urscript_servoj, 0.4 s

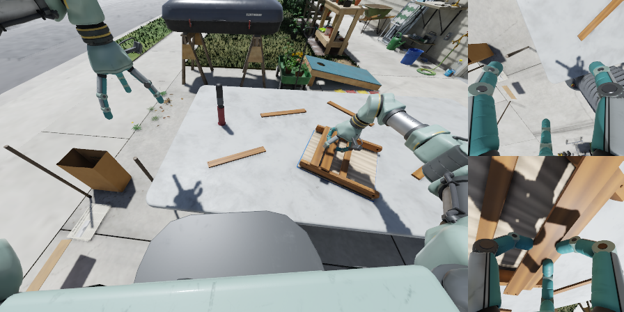R joints 69 56 -70 62 -120 93 101, 572 -476 826, 14 17 -98, 57 79 22, 36, tips 0 -30 133, 19 15 131, -19 15 131. L joints 120 38 -109 77 -107 118 -94, 553 281 1098, 0 0 -100, 0 -100 0, 142, tips 0 82 147, 71 -41 147, -71 -41 147. Torso joints 330. Base. Head -3 51. Camera 103 -5 1359, 63 -3 -78, -5 -100 0
servoj([1.2027, 0.9814, -1.2171, 1.0786, -2.0887, 1.6237, 1.7596]) # right
rq_move(191) # right
set_thumb([0.000, -0.030, 0.133]) # right
set_index([0.019, 0.015, 0.131]) # right
set_middle([-0.019, 0.015, 0.131]) # right
servoj([2.0921, 0.6705, -1.8977, 1.3463, -1.8755, 2.0550, -1.6342]) # left
rq_move(0) # left
set_thumb([0.000, 0.082, 0.147]) # left
set_index([0.071, -0.041, 0.147]) # left
set_middle([-0.071, -0.041, 0.147]) # left
set_torso([0.330])
set_base([0.000, 0.000, 0.0000])
set_head([-0.0544, 0.8816])

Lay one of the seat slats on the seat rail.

servoj([1.1963, 0.9520, -1.2163, 1.0105, -2.0875, 1.5994, 1.7267]) # right
rq_move(218) # right
set_thumb([0.000, -0.022, 0.130]) # right
set_index([0.017, 0.009, 0.129]) # right
set_middle([-0.017, 0.010, 0.128]) # right
